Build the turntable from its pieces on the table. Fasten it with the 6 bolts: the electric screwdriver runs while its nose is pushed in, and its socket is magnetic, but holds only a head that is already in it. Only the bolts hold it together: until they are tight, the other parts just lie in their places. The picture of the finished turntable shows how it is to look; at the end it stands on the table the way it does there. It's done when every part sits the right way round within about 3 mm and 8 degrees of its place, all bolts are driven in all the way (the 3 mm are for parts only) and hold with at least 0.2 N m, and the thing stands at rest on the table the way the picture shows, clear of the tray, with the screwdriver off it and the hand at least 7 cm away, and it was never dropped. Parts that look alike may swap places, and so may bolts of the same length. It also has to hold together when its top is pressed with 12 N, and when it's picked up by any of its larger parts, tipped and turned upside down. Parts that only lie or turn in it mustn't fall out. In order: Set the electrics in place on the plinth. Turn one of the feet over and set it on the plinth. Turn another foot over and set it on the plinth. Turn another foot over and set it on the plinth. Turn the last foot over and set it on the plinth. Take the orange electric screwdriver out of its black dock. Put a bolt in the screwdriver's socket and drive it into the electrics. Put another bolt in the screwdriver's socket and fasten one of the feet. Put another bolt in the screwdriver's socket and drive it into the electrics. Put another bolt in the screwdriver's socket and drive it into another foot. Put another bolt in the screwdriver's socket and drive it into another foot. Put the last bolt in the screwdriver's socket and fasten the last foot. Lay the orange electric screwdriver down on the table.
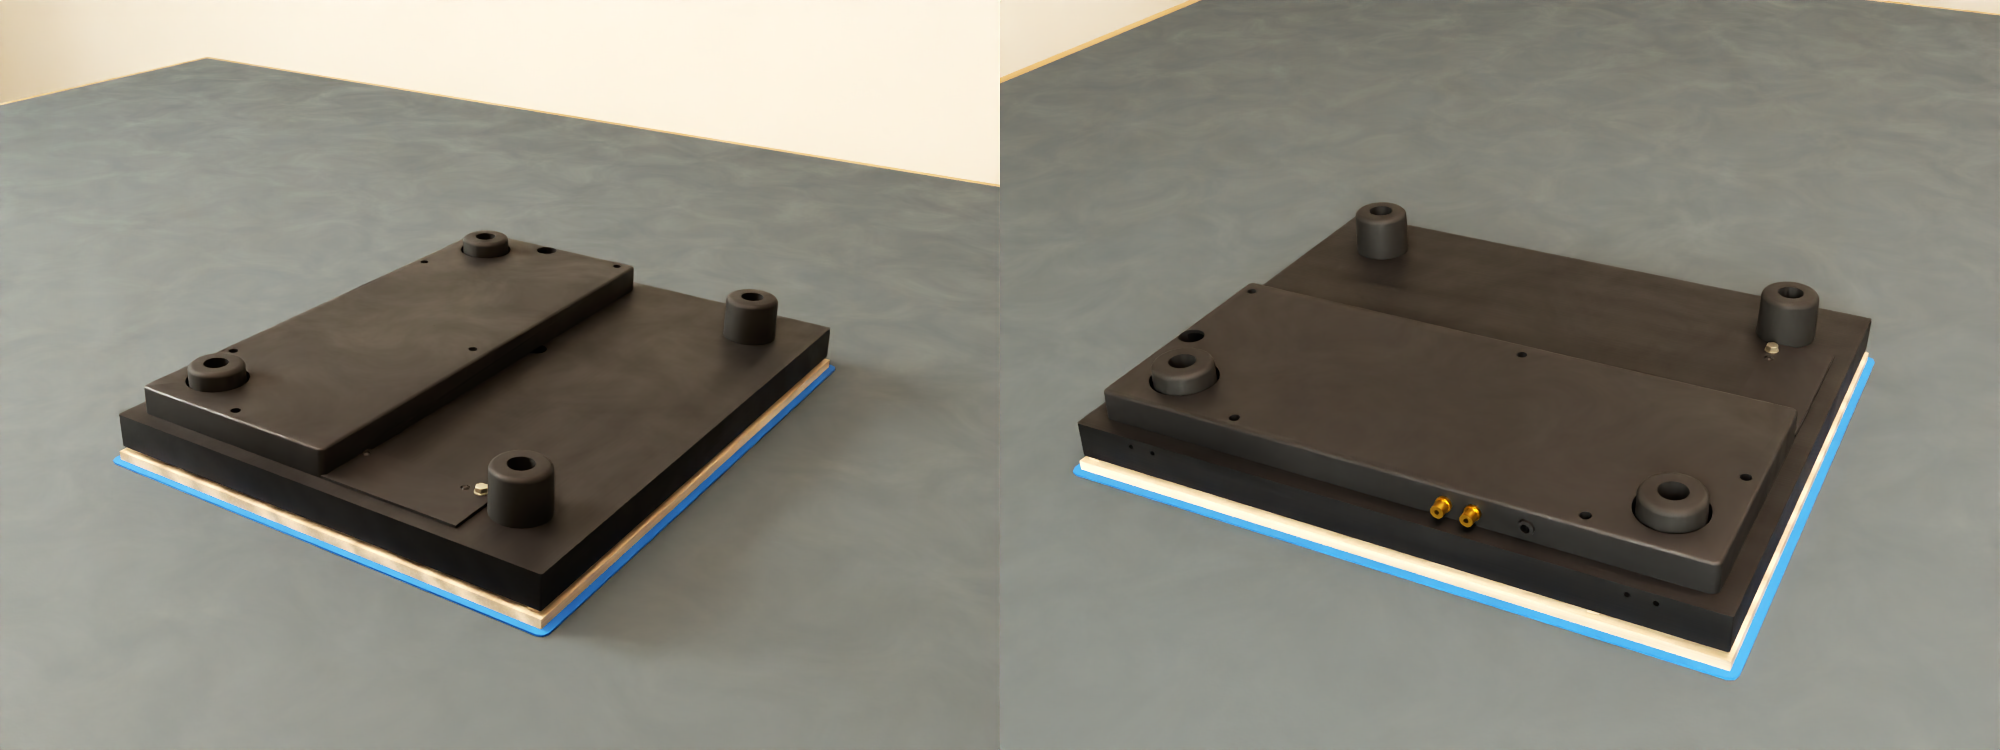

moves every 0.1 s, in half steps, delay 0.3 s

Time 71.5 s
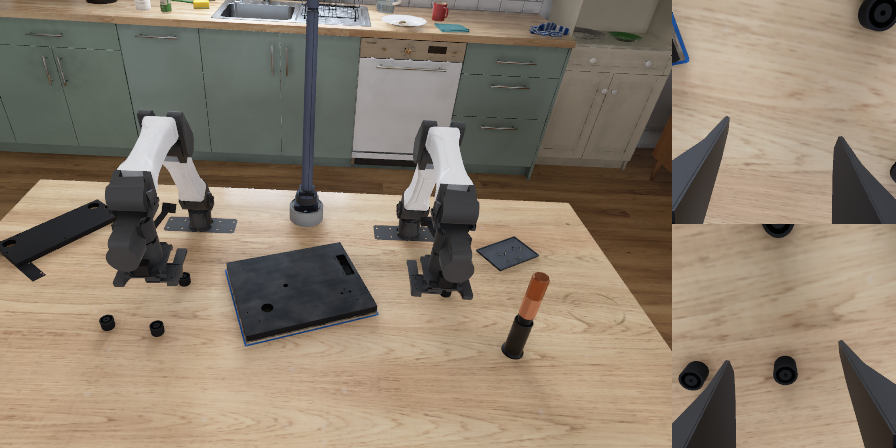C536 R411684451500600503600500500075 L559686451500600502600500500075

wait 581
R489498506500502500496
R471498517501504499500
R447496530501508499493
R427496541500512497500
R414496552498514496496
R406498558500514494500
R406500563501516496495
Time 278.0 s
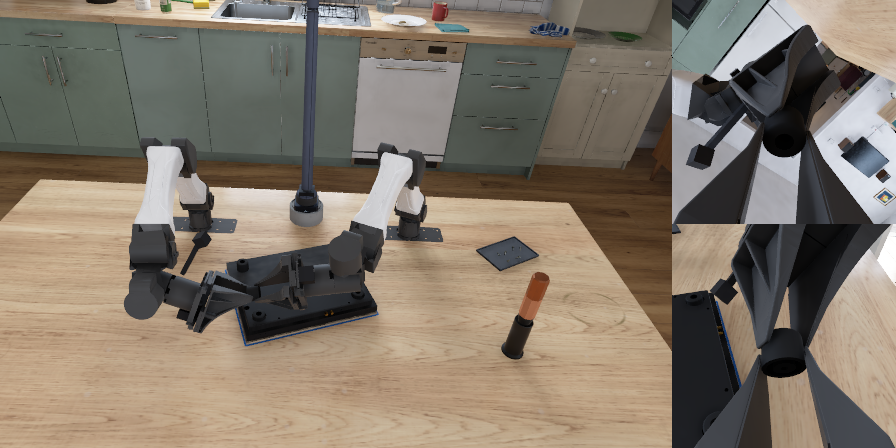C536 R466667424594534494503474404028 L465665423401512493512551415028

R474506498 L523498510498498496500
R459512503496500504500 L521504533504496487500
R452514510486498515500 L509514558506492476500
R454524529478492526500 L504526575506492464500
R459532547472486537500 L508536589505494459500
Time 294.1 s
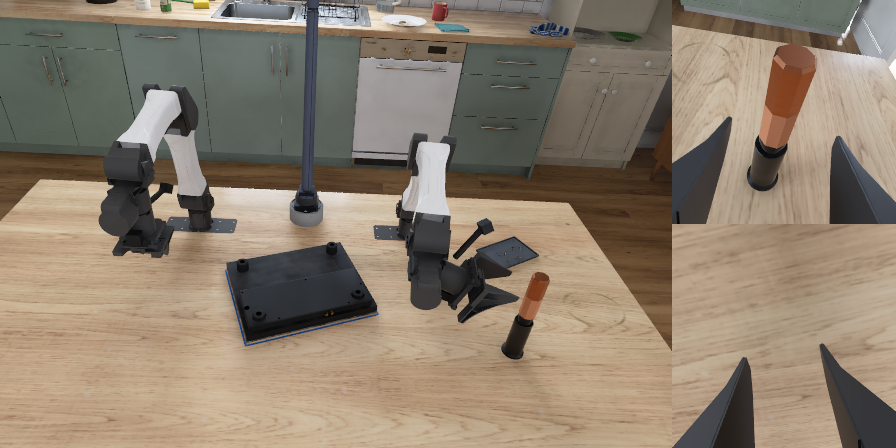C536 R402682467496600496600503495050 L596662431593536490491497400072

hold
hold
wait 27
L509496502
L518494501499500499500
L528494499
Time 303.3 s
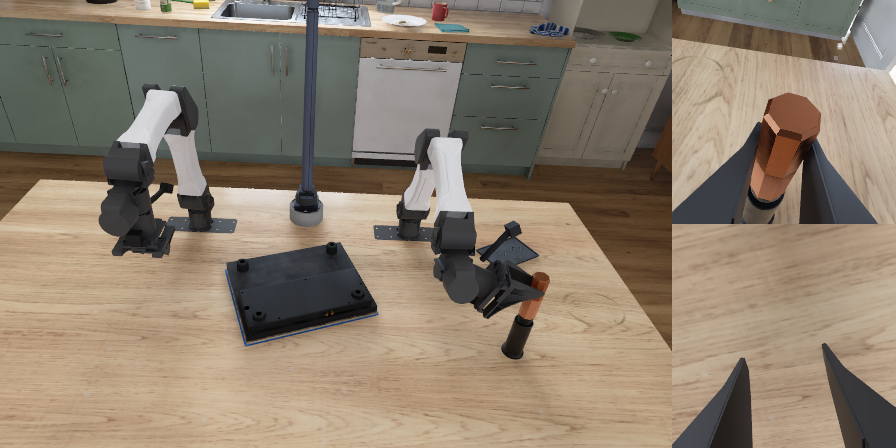C536 R403682467497600497600502494053 L608661431593536491492496400033

R590490509521536468503 L503404508
R599484507527540465500 L502390510490496488500
R605478504531544463503 L500382511490500488500
R609472500534544463500 L499386513
R609466497535544462503 L498394517490502488500
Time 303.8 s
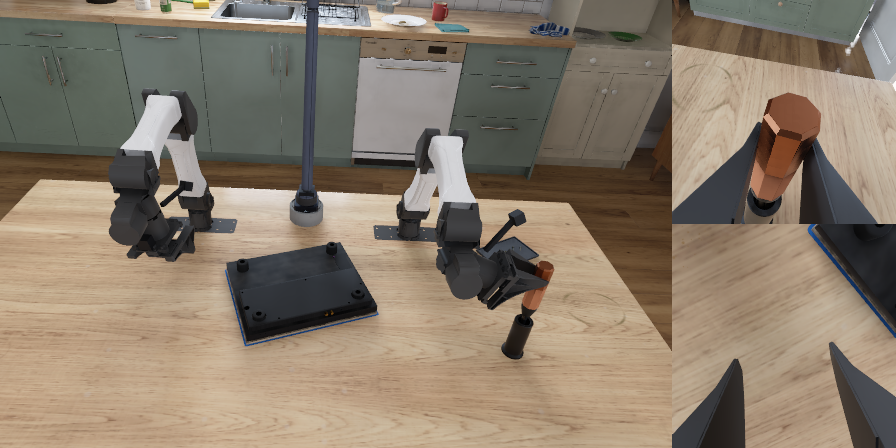C536 R419681469518598508595485471063 L608653431593536495496496400033

R607458493538544462500 L498406517
R600452489540542463503 L499422516490500488500
R591444486541538464500 L499434513487498491500
R582440485541532467500 L496442513483496495500
R569442484540528472500 L489452517472496501500
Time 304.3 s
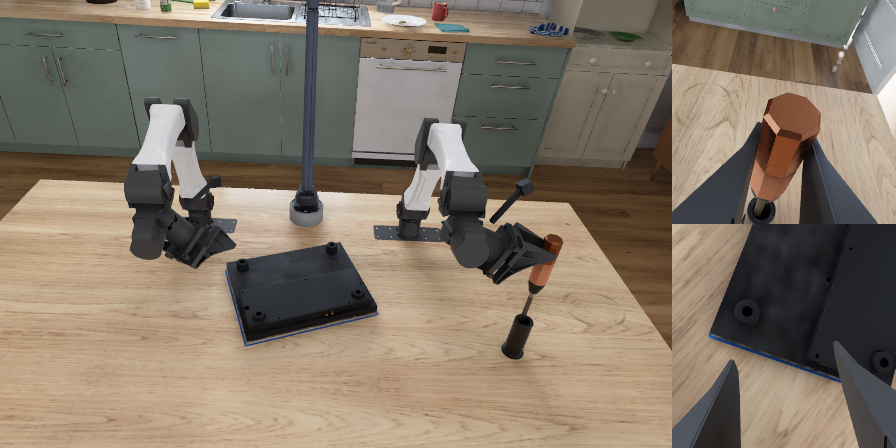C536 R445674469554581521568472432069 L608638432593536492493496400033

R557446485537522474500 L484466523462494509500
R548454487532518477500 L477484525458492519500
R539462490526514481500 L473494527456490524500
R532470497519508488500 L471496528454486526500
R527480503511504494500 L470496530454484526500
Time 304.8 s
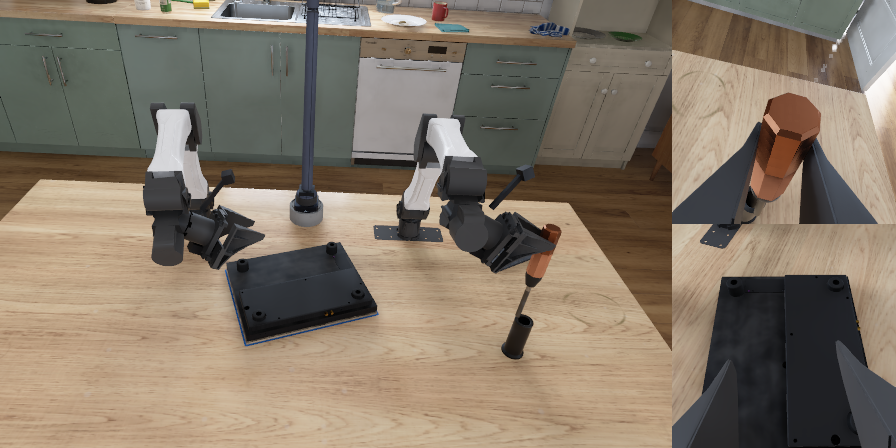C536 R465660466579555526540485410072 L605635434590543488495484401033

R523490505 L467500527456482527500
R517494505 L463504526459480530500
R513496507 L460510526463478531500
R510496507 L457514526466476531500
R507496504 L453516525467474532500
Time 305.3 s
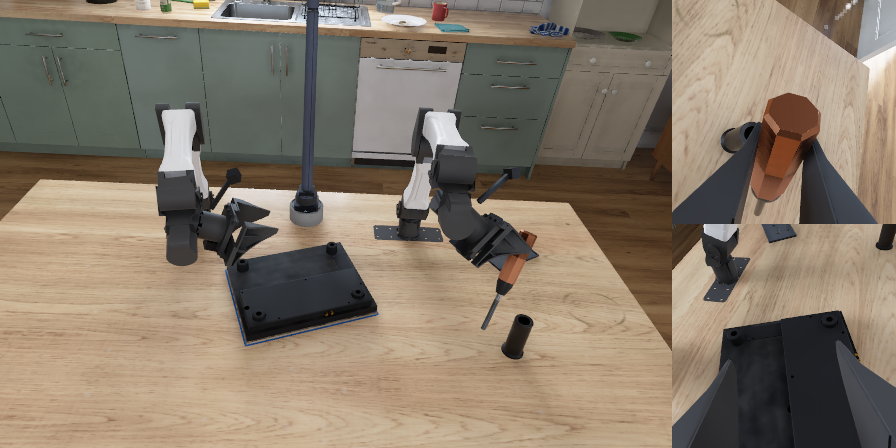C536 R472653465586544527533495406072 L596644439575564482515457411033

L450518522472474534500
L446522523476472535500
L442526525480468536500
L440528524486466533500
L436530522490466534500
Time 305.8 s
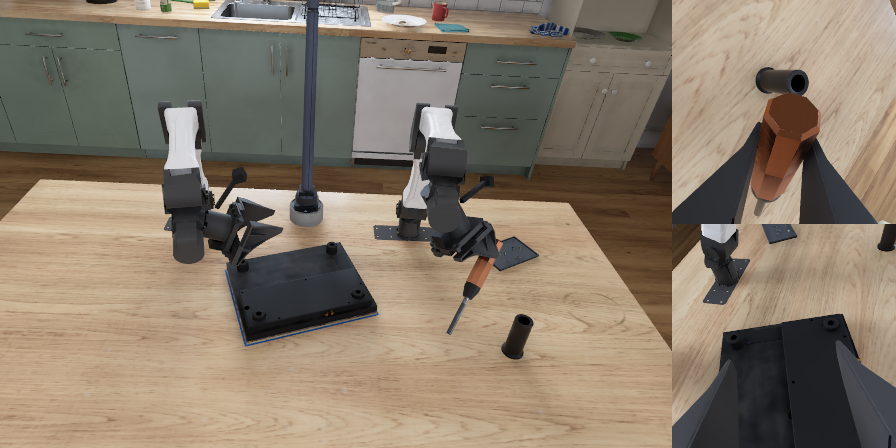C536 R474653466586544527533495406072 L583655445553582481548452427033

L433530523493466534500
L430530523497464533500
L426528524501462534500
L424524523504462534500
L422518523504462534500
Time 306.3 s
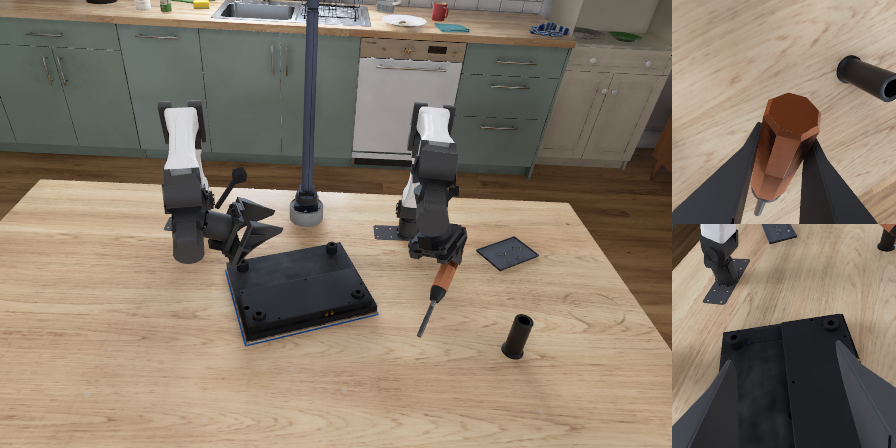C536 R474653466586544527533495406072 L566667452527595488580471448033

L420512524506460532500
L417504522508460532500
L417496519511460532500
L417486516511462532500
L417476516511462532500
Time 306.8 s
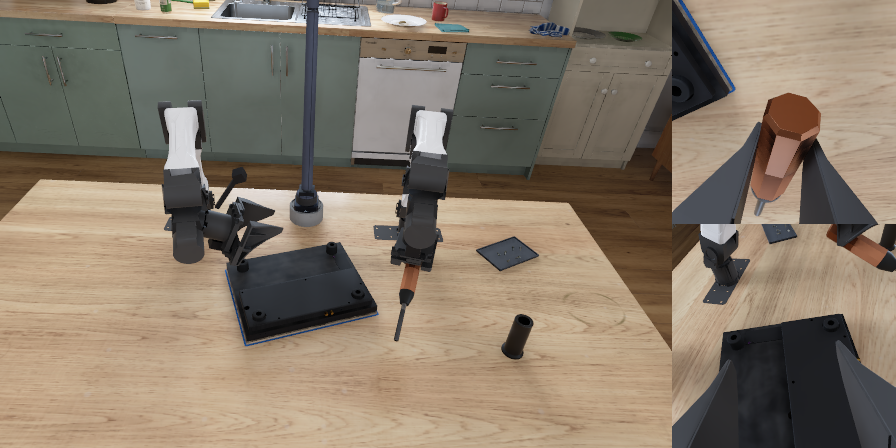C536 R474653466586544527533495406072 L547675459500600500597500477033

L416468518513462533500
L416460518514462535500
L416452518517462535500
L418444515518464536500
L420438513520464537500
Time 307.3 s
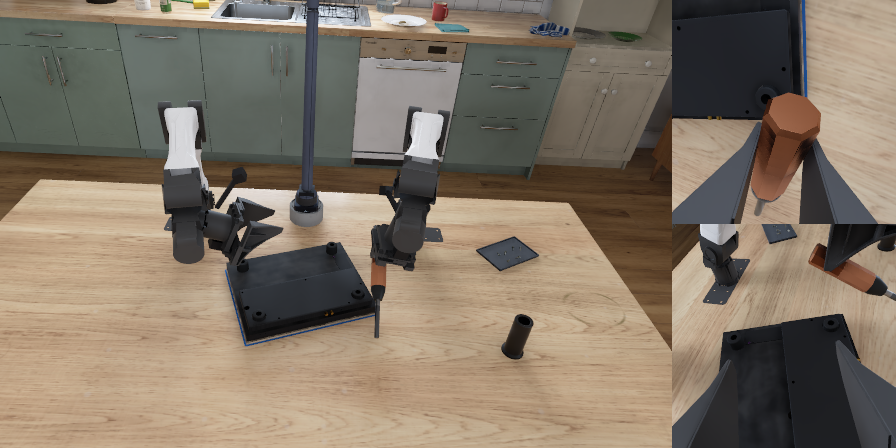C536 R474653466586544527533495406072 L527674463473596509596525513033

L421432512523466537500
L423428513526468537500
L427424511528470537500
L428420510530472538500
L431418510531476537500
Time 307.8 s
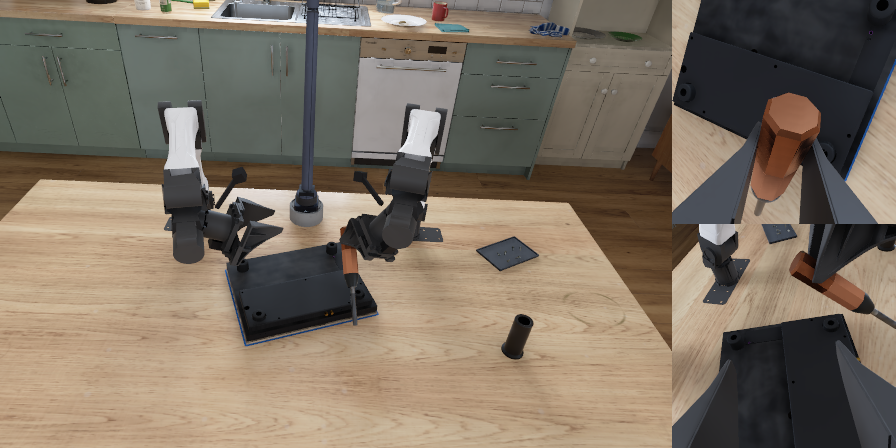C536 R474653466586544527533495406072 L509665466447584514577541548033

L435416511534478537500
L438414511537480537500
L444414511537484537500
L451418512537488537500
R501496501 L462424511532492533500
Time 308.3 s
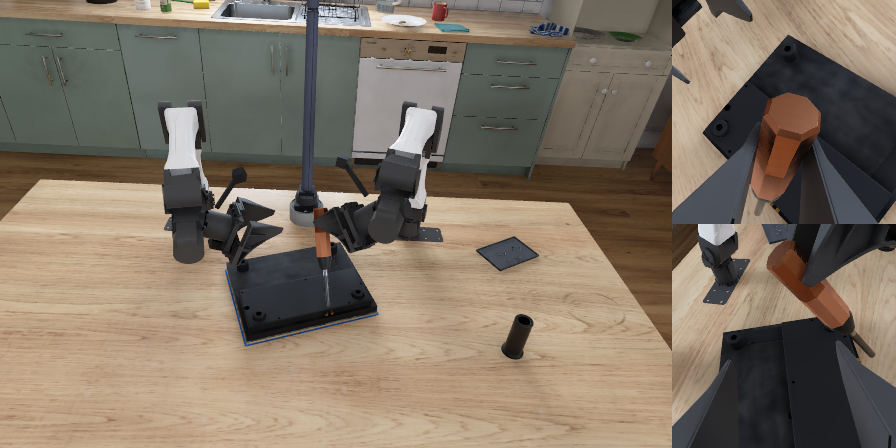C536 R474653466586544527533495406072 L493653467426565520553537576033

L471430511528496529500
R501496501500500497500 L478438512521498525500
L482444511519500523500
L488450510514502521500
L491452510509502519500
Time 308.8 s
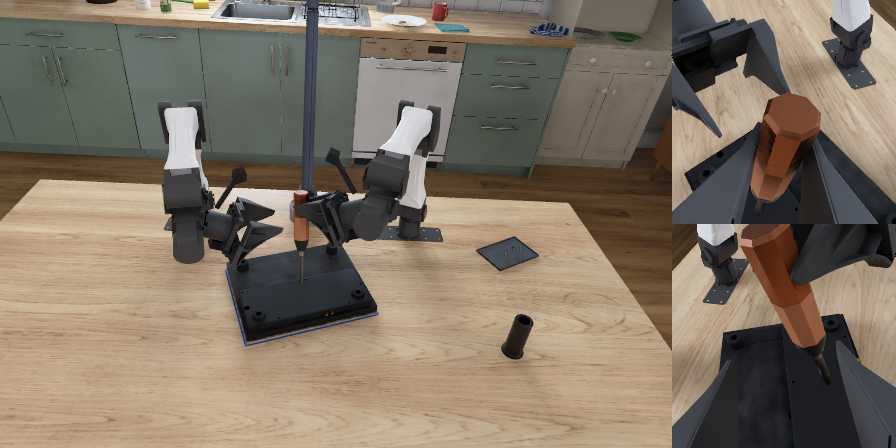C536 R474653466586544527533495406072 L483643468414545526537518591033

L493456510505502518500
hold
hold
hold
hold
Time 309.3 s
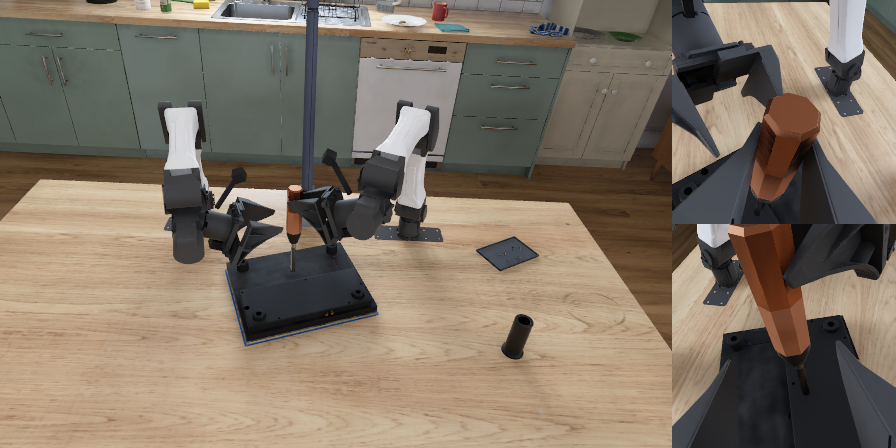C536 R474653466586544527533495406072 L480641468412537529534507594033

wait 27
R501498501
R513498504
R524498506500500497500
R531496507
R531496507500502497500
R527496509
R522496509
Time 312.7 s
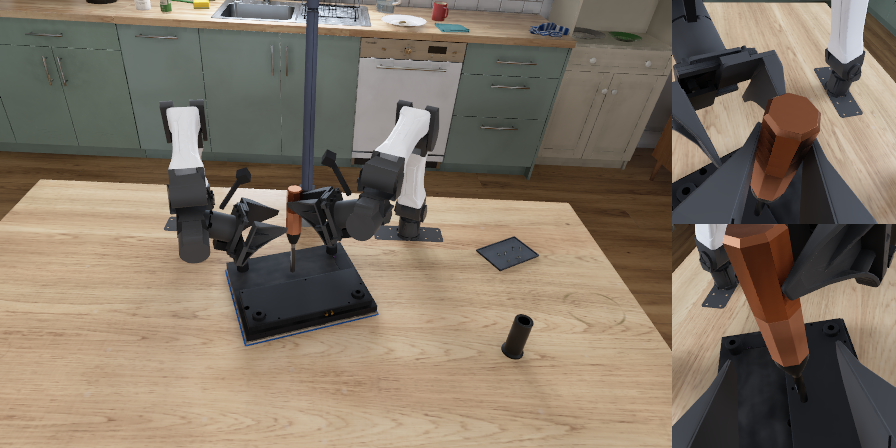C536 R477653466586543527533494406072 L480641468412537529534507594033

R516496506
R513496507
R510498507
R509498505499500499460
R504498504499500499460
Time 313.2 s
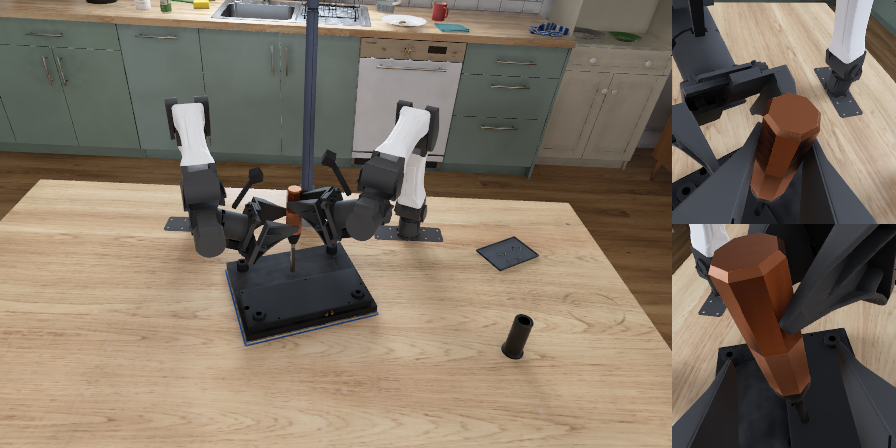C536 R483653468587542526531494405072 L480641468412537529534507594033

R503498503500500500460
R501498501500500500461
hold
hold
hold
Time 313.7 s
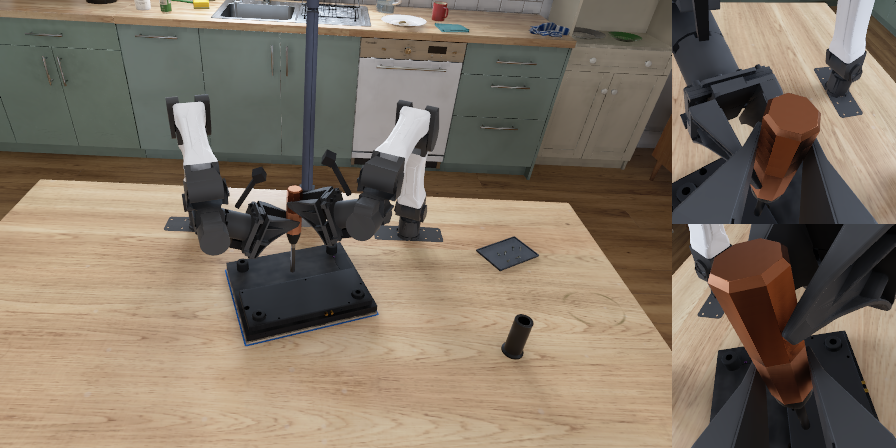C536 R484653468587542526531494405032 L480641468412537529534507594033

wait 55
L499456510498504517534
L499470507498504511500
L500494503499500501500
L510508495503500497500
L524508489503500497500
L545506481501498499500
L564510475500494497500
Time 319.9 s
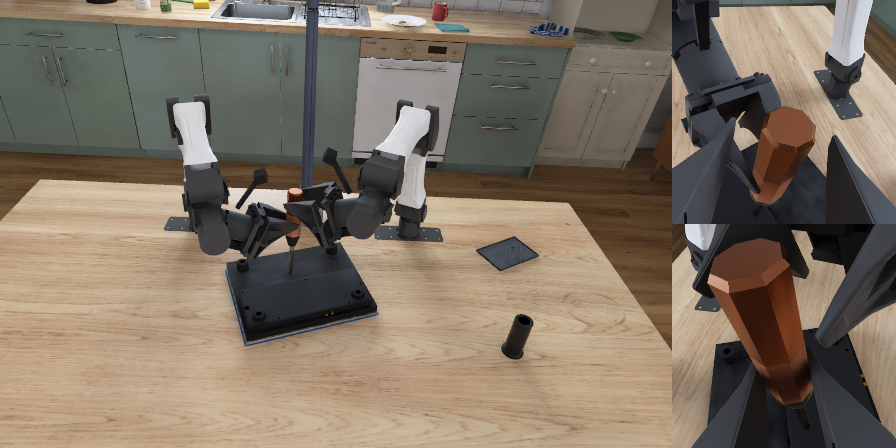C536 R484655468586545525531494405032 L480641468412537529534508594067

L581522474498490490500
L591536481496486483503
L596546488496482478500
L596552496496480475500
L595552503498480473500
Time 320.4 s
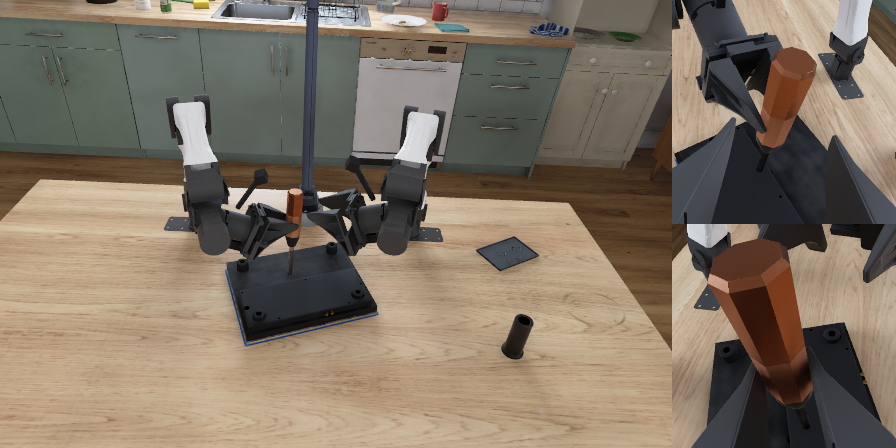C536 R484655468585546525531494405032 L494644463413542525530506595068

L595552509499482475500
L595552515500482473500
L596552520502482474503
L596552526503482473500
L597552530503480473500
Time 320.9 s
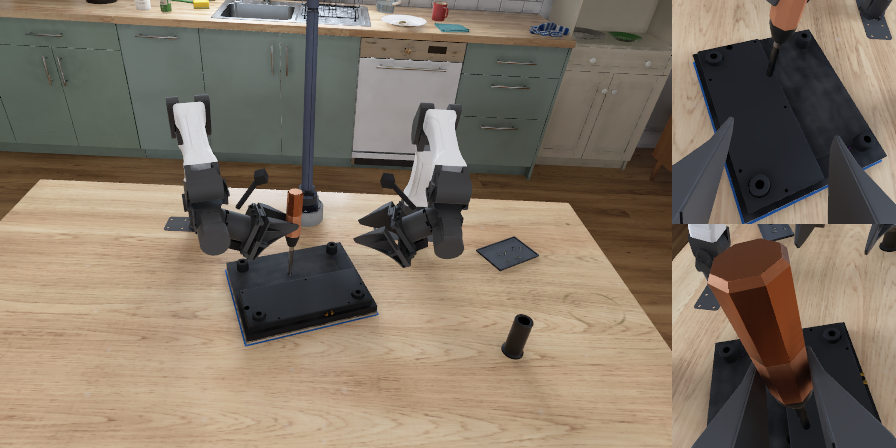C536 R484655468585546525531494405032 L519658463421561510515502599070

L595546533503482473500
L596540537506482473500
L599532537506482473500
L601528538505482474500
L602524540505482474500
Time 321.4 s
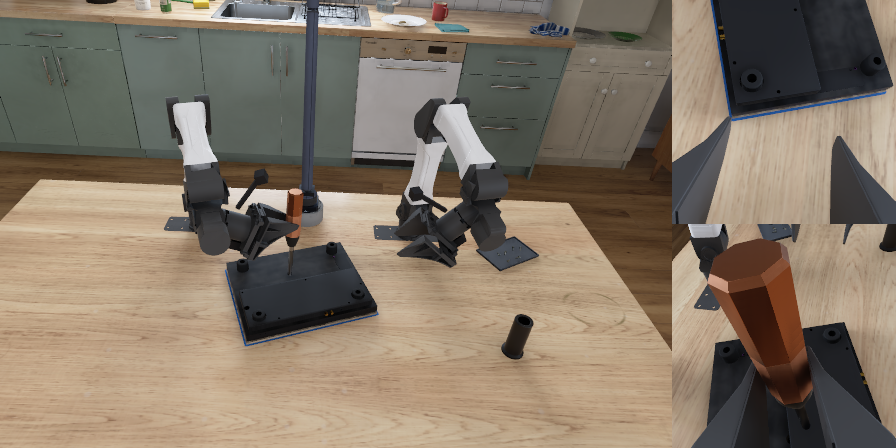C536 R484655468585546525531494405032 L543670470436577501498498600073

L604520541505482474500
L604518541505482474500
L602518543505482474500
L598520547506484473500
L596522553506484473500
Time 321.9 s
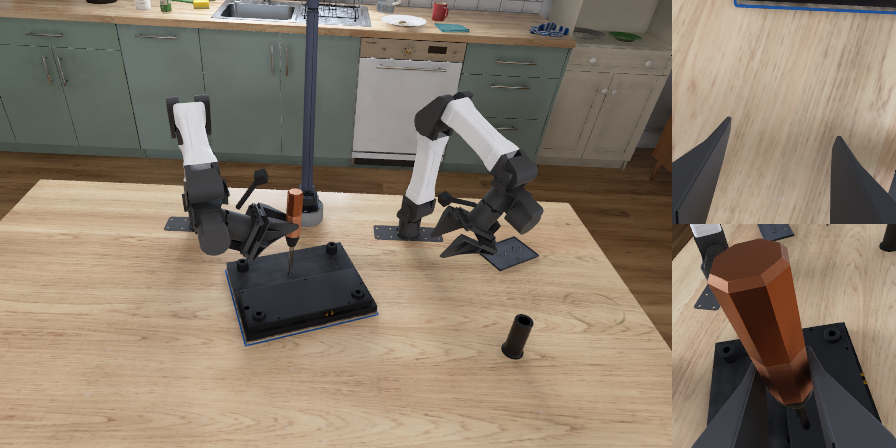C536 R484655468585546525531494405032 L569677479456590496482496598073

L594522557506482473500
L592522560507482474500
L590524561509482476500
L587524562509482476500
L580520560509484478500
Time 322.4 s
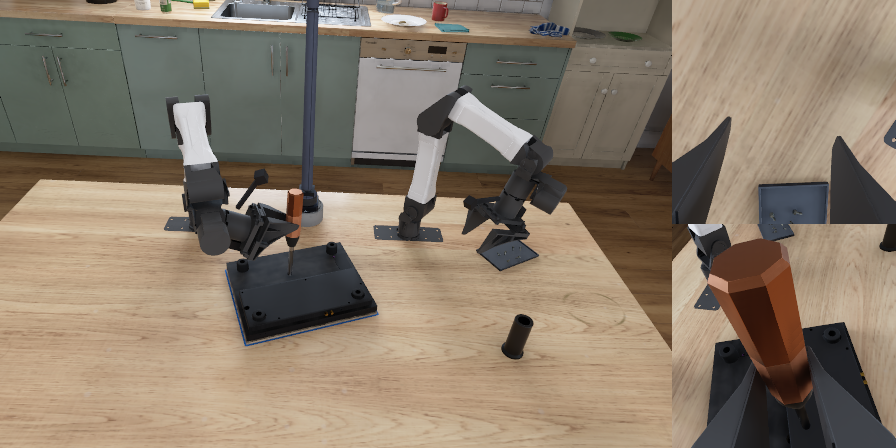C536 R484655468585546525531494405032 L593682491478597496466497594073

L570514554506486481500
L557508542505488486500
L544504529502492489500
L526502519503496494500
hold
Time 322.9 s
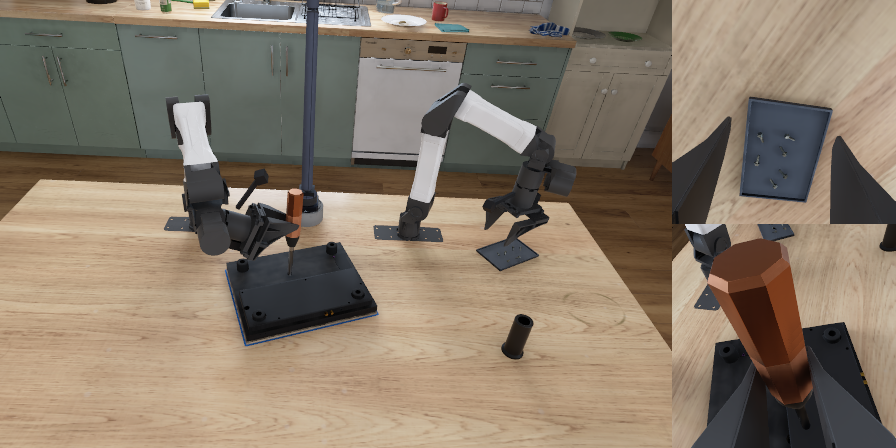C536 R484655468585546525531494405032 L613687505498600500453499588073

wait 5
L504500501501500499500
hold
L503500503
hold
R503482506502498491500
hold
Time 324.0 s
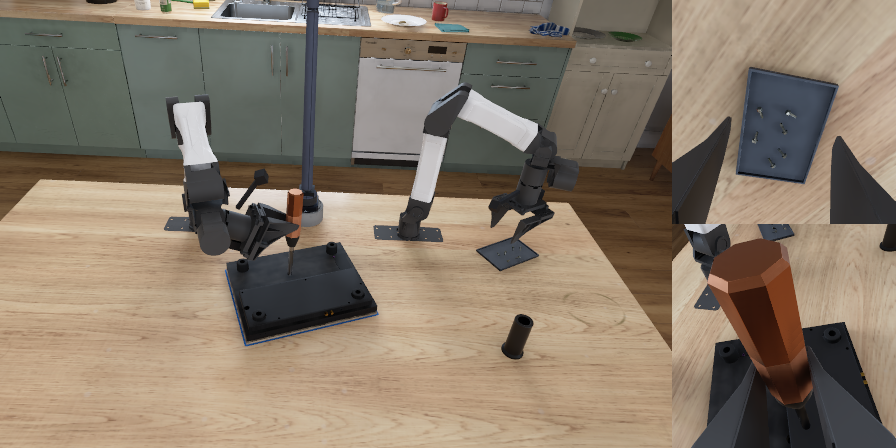C536 R484655468585546525531494405032 L617687508502600502450499587073

hold
hold
hold
hold
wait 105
L501500501500500500488
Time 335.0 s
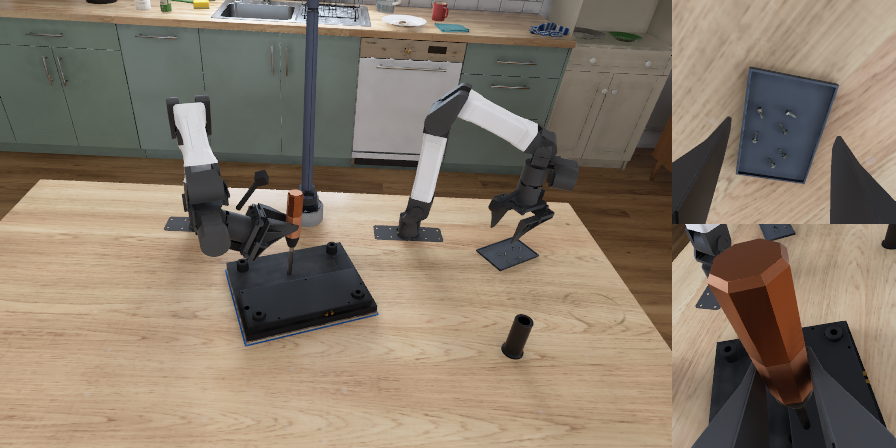C536 R484656468585546525531495405032 L617687508502600502450499587073

L504506501500494500500
L510514501500486500482
L517526502500476500500
L523536505500468500485
L528542505500460500500
L531544504499454501485
L531544504499454501500
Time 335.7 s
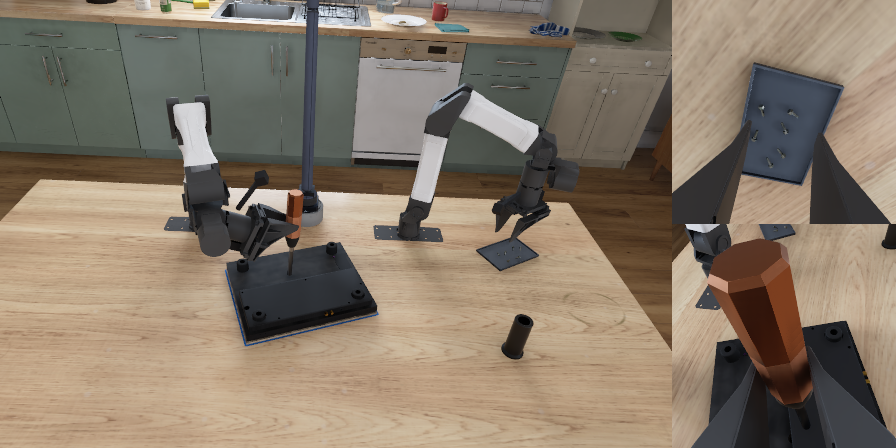C536 R484656468585546525531495405032 L619689509502600501443500582046

L526540505500458500497
L520536505499468499500
L513534504499478499500
L507530504499488501500
L501524501500494503500
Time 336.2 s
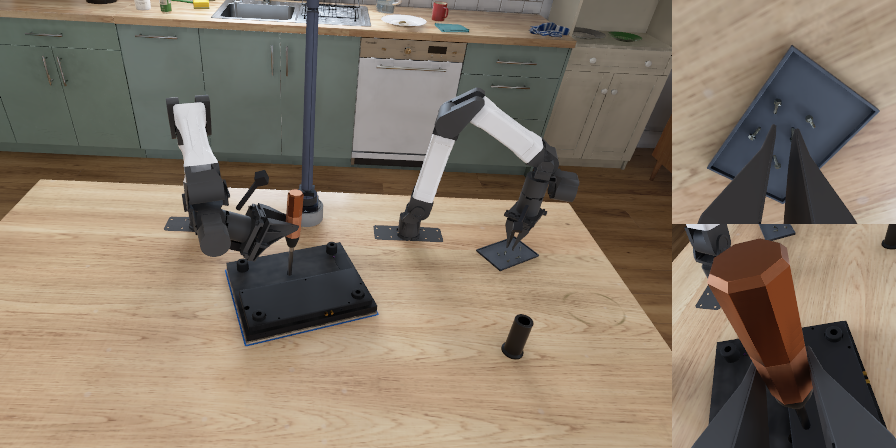C536 R484656468585546525531495405032 L627699509502600501418501557013

L500518500
L500516500
L500512503
hold
hold
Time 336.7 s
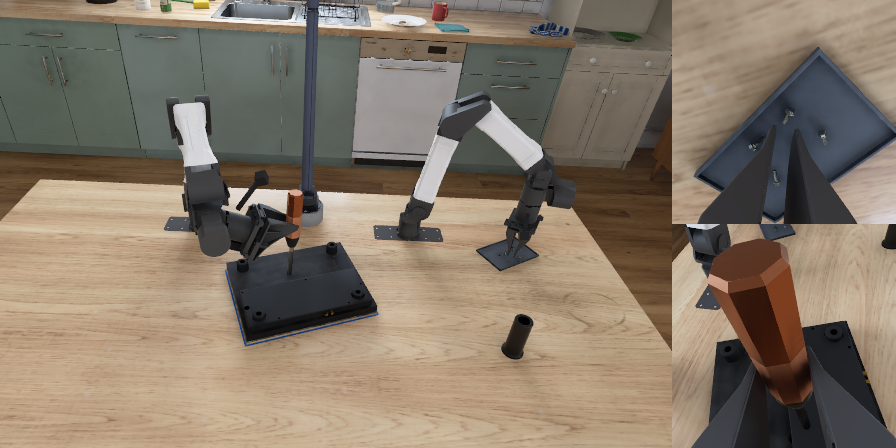C536 R484656468585546525531495405032 L628705510502600501412501548013

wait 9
L497508497
L497512497
L496514499
L497512500
L497510500
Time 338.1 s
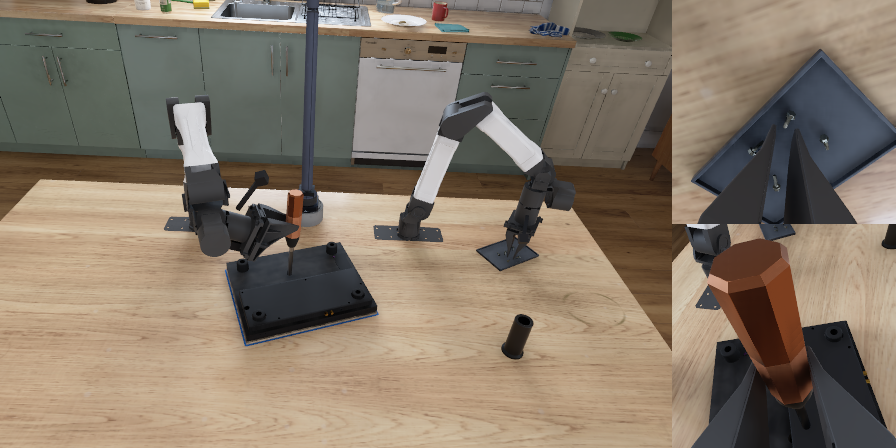C536 R484656468585546525531495405032 L629707510502600501412501548013

L497508500501500499500
L497508500
hold
L499504499501500501487
hold
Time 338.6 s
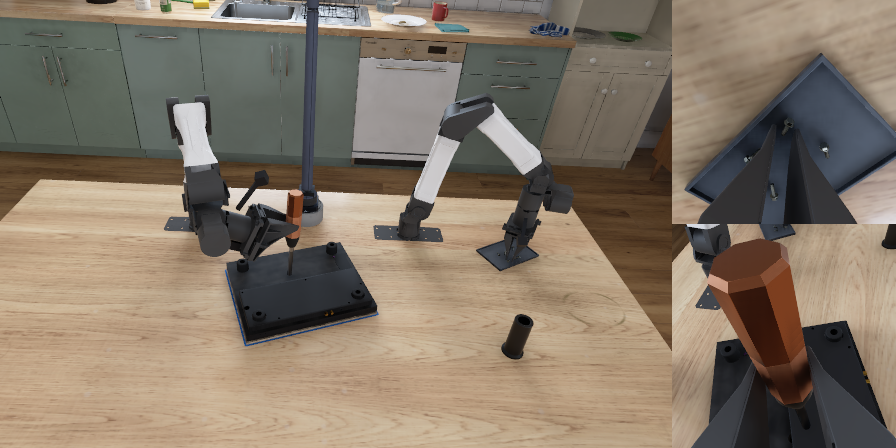C536 R484656468585546525531495405032 L628709510502600501412501547013

hold
hold
hold
hold
hold
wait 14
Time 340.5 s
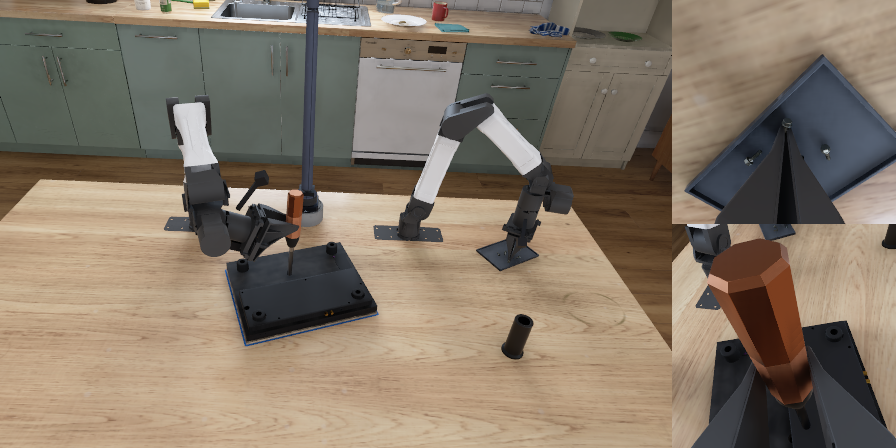C536 R484656468585546526531495405032 L628709509502600501412501547002

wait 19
R503470503501498487500 L499496501
R502452504499498480500 L499474501500500500500
R505440507498498476500 L487456493499504501500
R505442507496498478500 L455452478493512507500
L425460466489520515500
R500456506 L404468460487524520500
L397474462485526525500
L391474465484528526500
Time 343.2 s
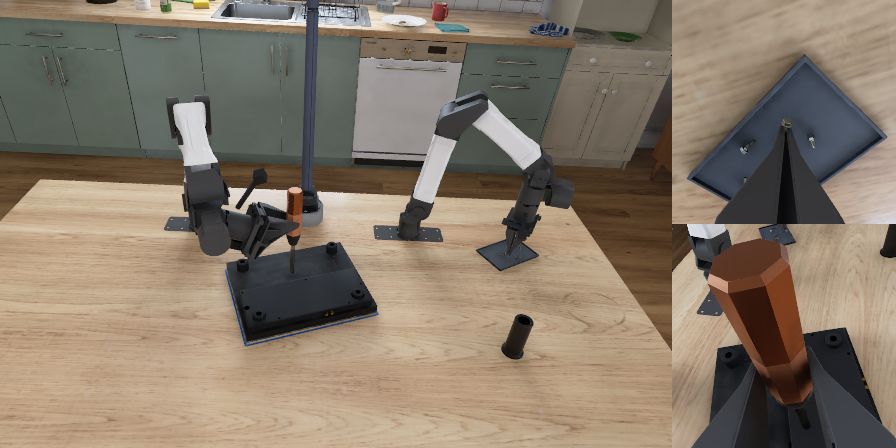C536 R484654468587543525531494405032 L624703508499600500413499550002

R506454511498494482500 L390476466484528526500
R519450523498490482500 L387478469484530526500
R534448534498486479500 L388480471486530527500
R550446552499478477500 L388482471484532529500
R559442563500472476500 L388480471483534530500
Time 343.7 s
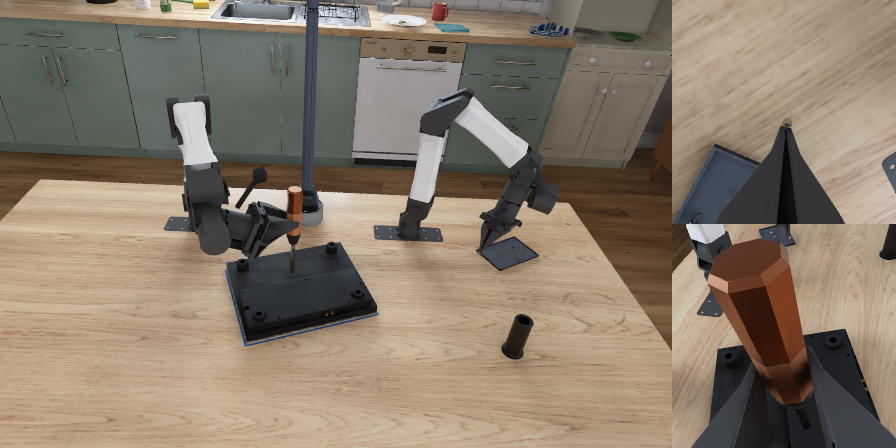C536 R484653468587542526532493405032 L599696499478597490428491568002

R567436572499470475500 L389474476483532528500
R562434574499470475500 L395462484483528525500
R554436571499472475500 L397450497484524520500
R544438562500474476500 L400442505484520520500
R532444554502478477500 L400438514484520520500
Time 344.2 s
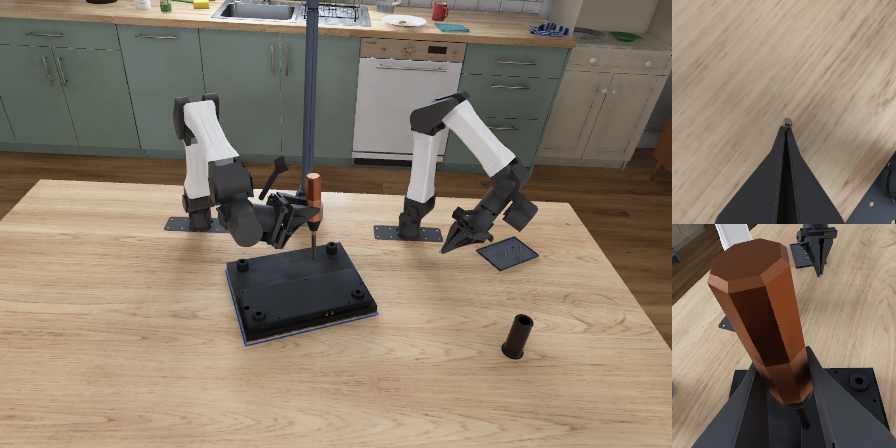C536 R496649479584538539546490412032 L572691491452587487452487587002

R523450546503482479500 L399442515485526525500
R516454536503484481500 L400454511484536532500
R511456529505486483500 L404474501486542539500
R508456527 L415502489492544541500
R505456524505490483500 L424526485495546541500
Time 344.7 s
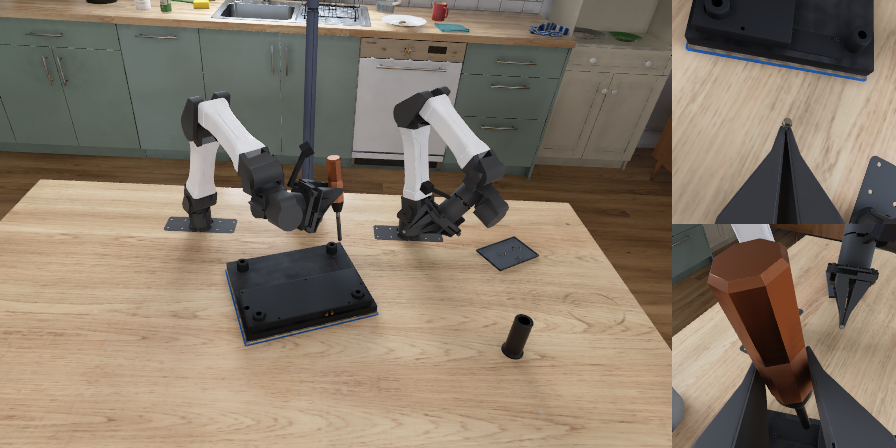C536 R507645492579533552559485420032 L546677492434574487473493596002

R502458521 L433546487497540535500
R498456517504492484500 L440552494500534530500
L449548502501526523500
R495456512 L459540506502518518500
L468528508502512513500
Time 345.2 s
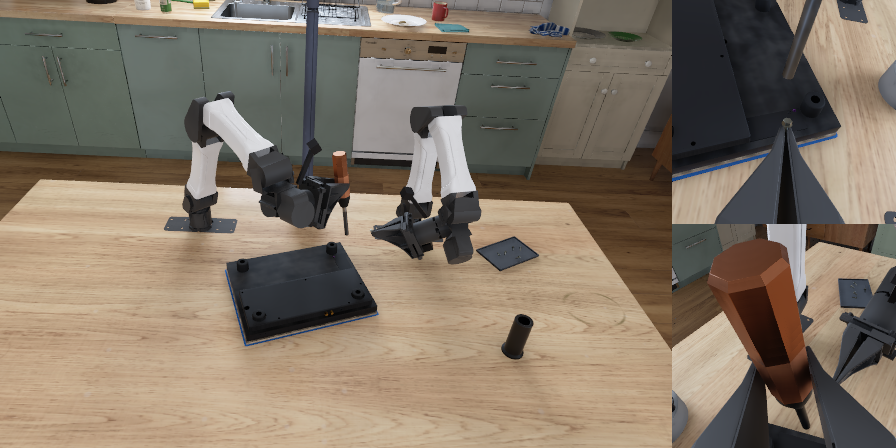C536 R510644496577531556562485423032 L526679490413547510511499599002

L475518510503508508500
L481504509502504504500
L485494505
L487492505499500501500
L492494503
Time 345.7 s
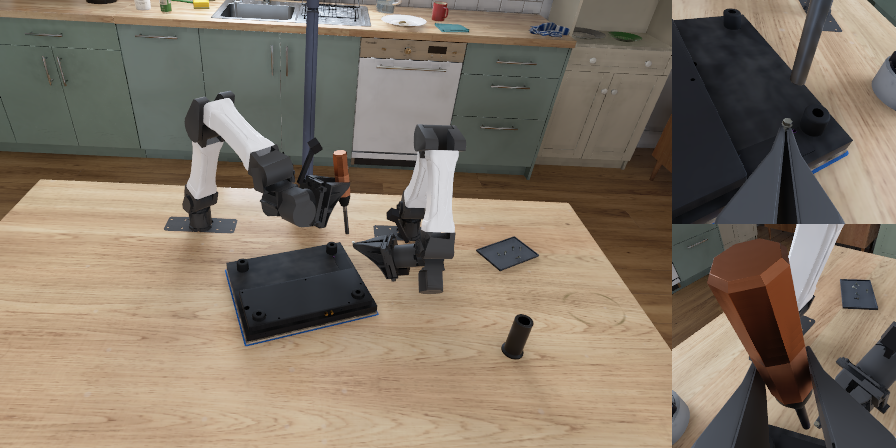C536 R510644496576531557563485424032 L516688491409535524526501597002

L496496502
hold
hold
hold
hold
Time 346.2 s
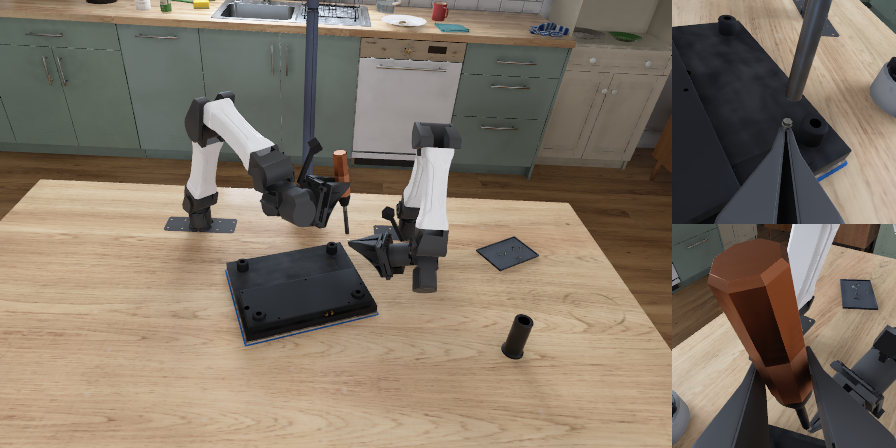C536 R510644496576531557563485424032 L514687492409534525527501596002

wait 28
L497494500
L496488499
L496486499
L496486499
L496488499
L496488499
hold
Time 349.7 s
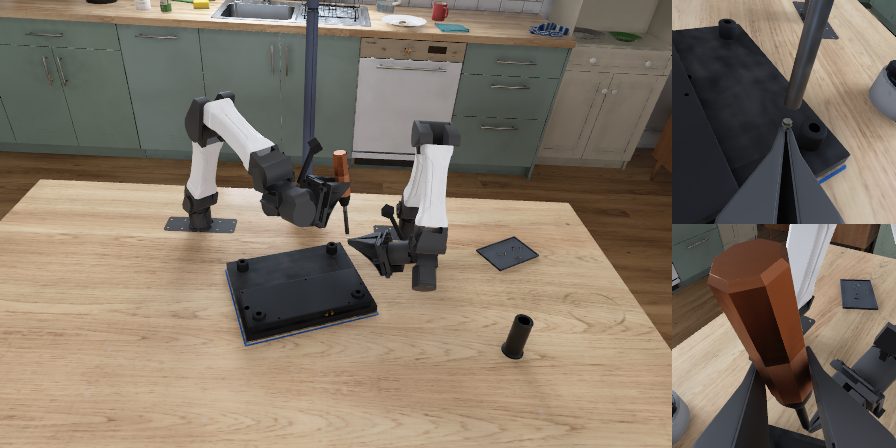C536 R510644496576531557563485424032 L513685492409534525527501596002

hold
L499496499
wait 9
L499494499
R496456510 L499492499
R495454512503494481500 L497490500
R493452510 L497490500
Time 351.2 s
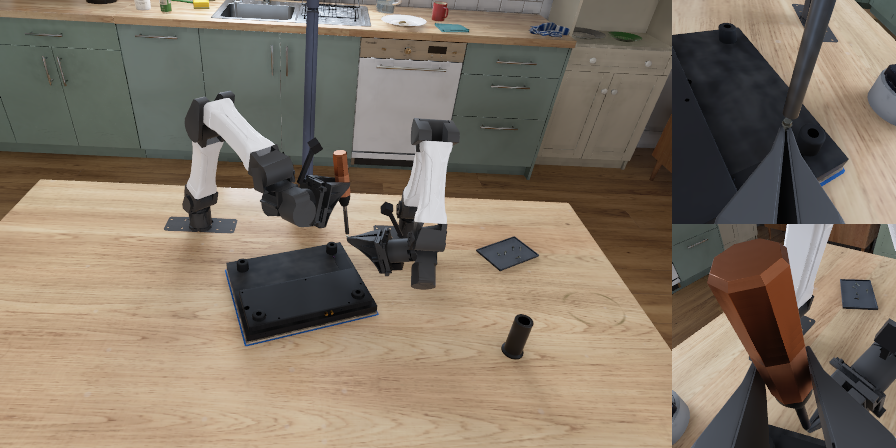C536 R510644496576531557563485424032 L513684492409534525527501596002

R493458510504494484500 L497488497
R498476509502496491500 L497482494502496504500
R500492503501498499500 L497474492503494508500
R502494504 L495474493502494510500
R501496501501500499500
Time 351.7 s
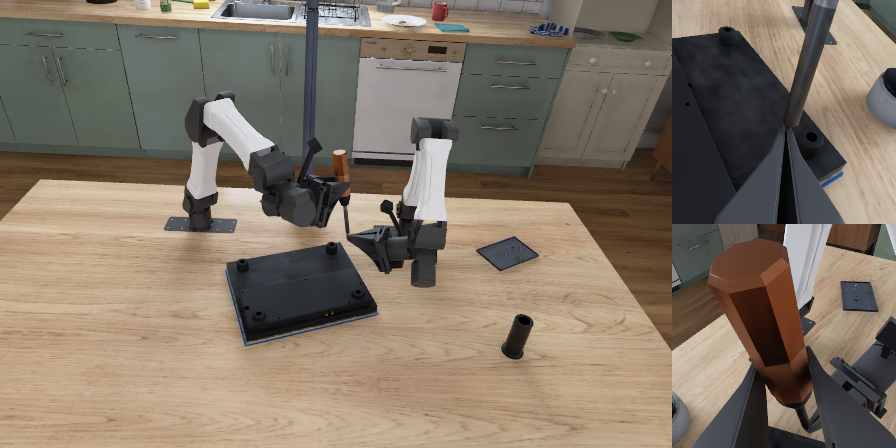C536 R510644496576531557563485424032 L513682492409534525527501596002

hold
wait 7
L497476494505494510500
L500474497
L499474501505494510500
L497476500
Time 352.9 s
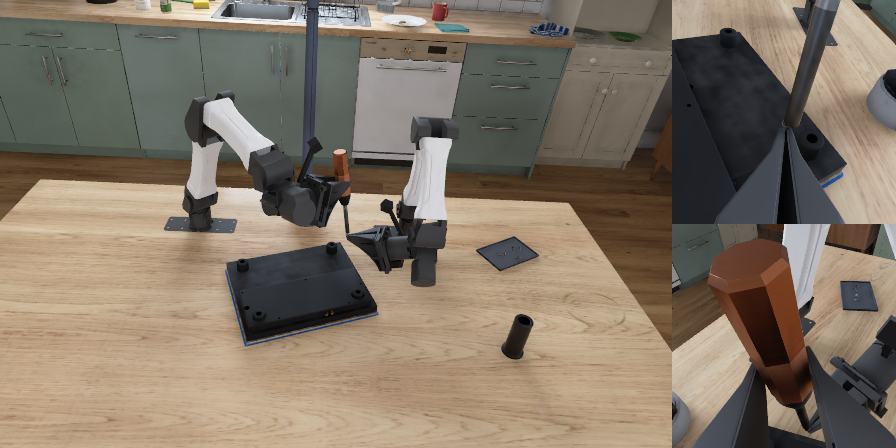C536 R510644497576531557563486424032 L513682491409534524526501597002

hold
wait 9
R501506499499500501500 L497472494503492511500
R503524494498502509500 L495460490508490515500
R505544494496504516500 L494450486509486519500
R507566490494506524500 L494440480512482525500
